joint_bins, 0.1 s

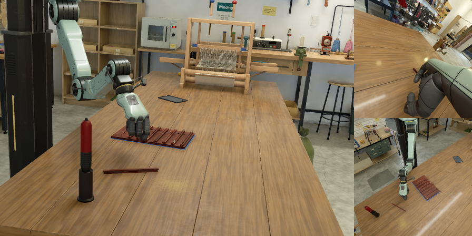R joints 40 36 85 1 -87 3, 632 -422 75, -1 8 -100, 75 -66 -6, 20, tips 22 29 129, 23 83 130, 8 52 89, -14 48 80. Torso joints 516. Base. Camera 1140 -1741 566, -26 93 -28, 96 29 7

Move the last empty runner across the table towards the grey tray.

129 136 110 120 138 137 47 128 128 128 128 128 128 128 128 128 128 128 128 128 128 128 128
